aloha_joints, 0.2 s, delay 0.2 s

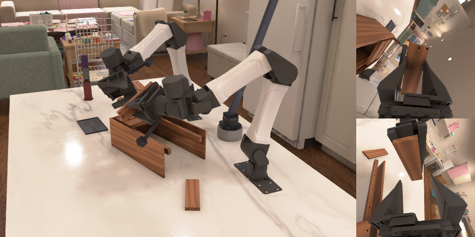R joints 28 15 102 -5 40 99, 408 60 1014, 18 95 -24, 47 13 87, 70. L joints 7 -15 136 -19 32 -70, 428 132 989, 41 -91 -11, 50 12 86, 42. Camera 699 1231 1443, -33 -86 -40, -93 36 0
[0.119, -0.255, 2.370, -0.333, 0.553, -1.221, 0.57, 0.480, 0.258, 1.779, -0.086, 0.699, 1.732, 0.94]

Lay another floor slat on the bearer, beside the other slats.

[0.119, -0.255, 2.370, -0.333, 0.553, -1.221, 0.43, 0.516, 0.280, 1.769, -0.110, 0.739, 1.763, 0.86]
